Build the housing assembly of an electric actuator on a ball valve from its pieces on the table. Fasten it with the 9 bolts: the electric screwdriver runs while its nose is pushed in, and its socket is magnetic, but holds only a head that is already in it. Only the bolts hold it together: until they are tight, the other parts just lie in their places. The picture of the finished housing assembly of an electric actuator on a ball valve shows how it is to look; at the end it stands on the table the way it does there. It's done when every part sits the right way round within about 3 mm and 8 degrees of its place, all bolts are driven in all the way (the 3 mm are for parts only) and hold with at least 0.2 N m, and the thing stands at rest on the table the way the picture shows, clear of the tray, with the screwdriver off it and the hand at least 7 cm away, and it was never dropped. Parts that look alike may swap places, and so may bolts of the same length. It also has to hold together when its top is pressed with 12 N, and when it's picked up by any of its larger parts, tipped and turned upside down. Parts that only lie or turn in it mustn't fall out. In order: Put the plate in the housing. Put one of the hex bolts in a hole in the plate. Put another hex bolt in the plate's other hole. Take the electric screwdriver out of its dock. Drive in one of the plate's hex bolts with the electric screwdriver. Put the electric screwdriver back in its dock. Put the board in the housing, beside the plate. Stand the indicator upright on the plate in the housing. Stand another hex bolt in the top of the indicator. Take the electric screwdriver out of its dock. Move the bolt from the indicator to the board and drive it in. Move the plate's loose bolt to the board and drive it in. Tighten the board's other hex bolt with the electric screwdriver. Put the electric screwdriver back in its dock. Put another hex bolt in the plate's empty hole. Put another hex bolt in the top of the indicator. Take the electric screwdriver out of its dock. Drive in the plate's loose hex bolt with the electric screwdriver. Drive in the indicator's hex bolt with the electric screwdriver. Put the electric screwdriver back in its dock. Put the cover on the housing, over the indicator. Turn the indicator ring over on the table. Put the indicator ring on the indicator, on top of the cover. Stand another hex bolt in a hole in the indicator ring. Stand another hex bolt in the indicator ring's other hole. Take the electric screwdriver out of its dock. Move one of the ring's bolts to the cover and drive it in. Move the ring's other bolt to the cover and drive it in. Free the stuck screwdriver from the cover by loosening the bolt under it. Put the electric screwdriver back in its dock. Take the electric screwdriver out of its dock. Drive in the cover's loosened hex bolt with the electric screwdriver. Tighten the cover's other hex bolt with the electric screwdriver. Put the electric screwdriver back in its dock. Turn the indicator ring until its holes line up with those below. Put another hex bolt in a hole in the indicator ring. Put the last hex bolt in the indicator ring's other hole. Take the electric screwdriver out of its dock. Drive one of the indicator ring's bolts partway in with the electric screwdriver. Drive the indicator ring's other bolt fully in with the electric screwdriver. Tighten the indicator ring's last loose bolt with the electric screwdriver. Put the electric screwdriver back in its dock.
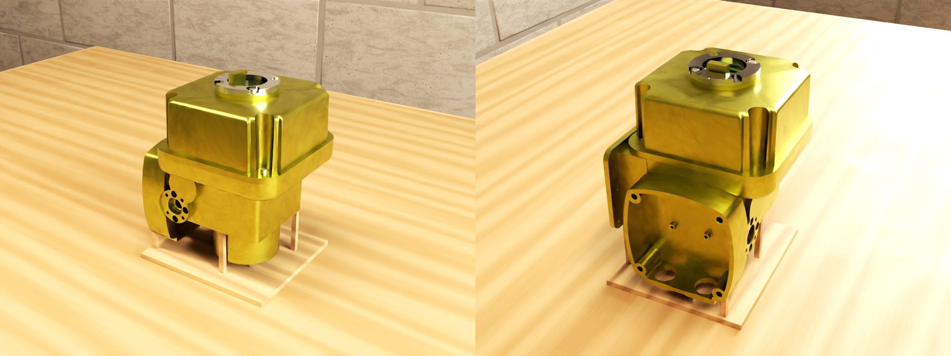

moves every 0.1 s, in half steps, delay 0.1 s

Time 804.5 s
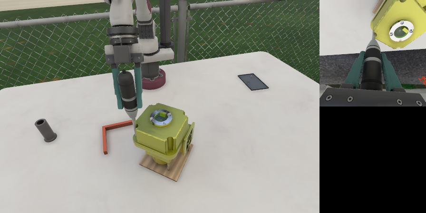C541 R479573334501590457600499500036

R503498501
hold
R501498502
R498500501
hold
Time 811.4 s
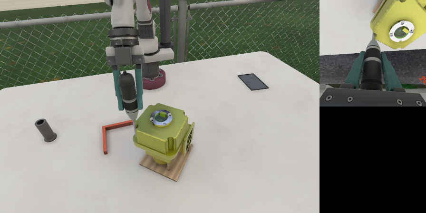C541 R479574334501590457600499500036

hold
hold
hold
hold
hold
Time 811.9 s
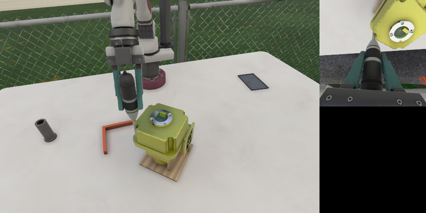C541 R479574334501590457600499500036

hold
R499496503
hold
R498498501
R498500501502500499500
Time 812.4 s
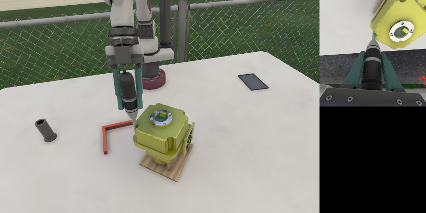C541 R479574334501590457600499500036

hold
hold
hold
hold
hold
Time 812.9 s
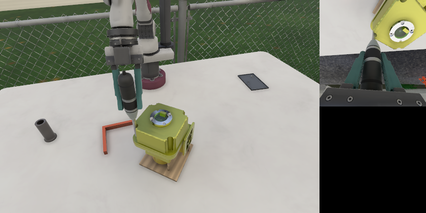C541 R479574334501590457600498500036

hold
hold
hold
hold
hold
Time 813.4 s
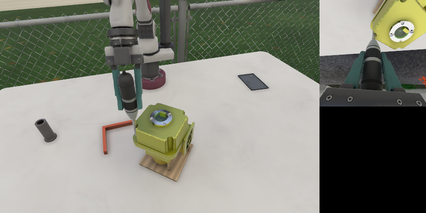C541 R479574334501590457600498500036

hold
hold
hold
hold
hold
hold
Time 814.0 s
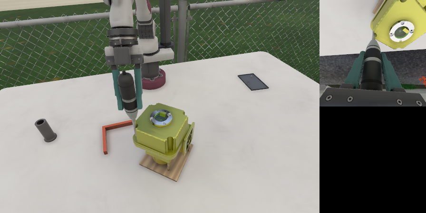C541 R479574334501591457600498500036

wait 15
R501498497
hold
hold
hold
hold
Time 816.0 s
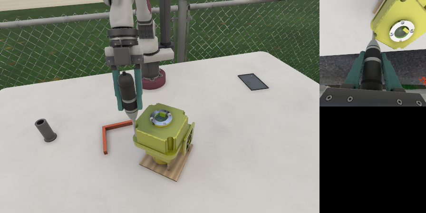C541 R479574334501591458600498500036

hold
hold
hold
hold
hold
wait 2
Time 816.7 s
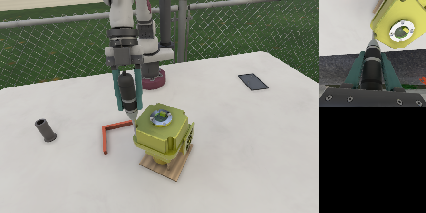C541 R479574334501591458600498500036

hold
hold
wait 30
R499500498
R499502498
R500504500
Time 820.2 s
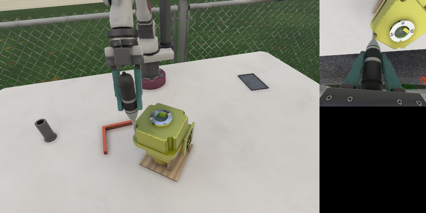C541 R479574333502591458600498500036

R500506500498500501500
R500504500
R500504500
R500506500
R500506500
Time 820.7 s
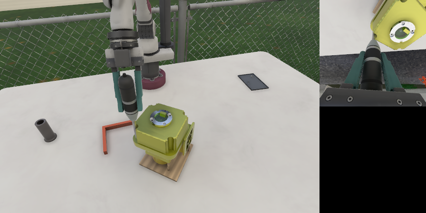C541 R479575333501590457600498500036

R500506500
hold
R500508500
hold
hold
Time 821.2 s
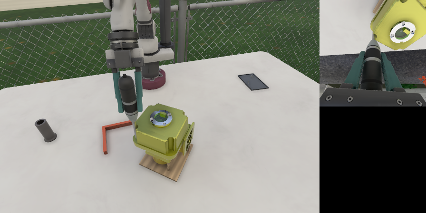C541 R479576333501590457600499500036

R500508500
hold
hold
hold
R498508501
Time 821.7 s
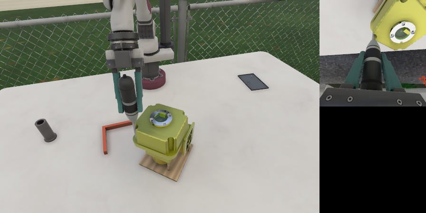C541 R479576333501590456600499500036

hold
hold
hold
hold
R498508501
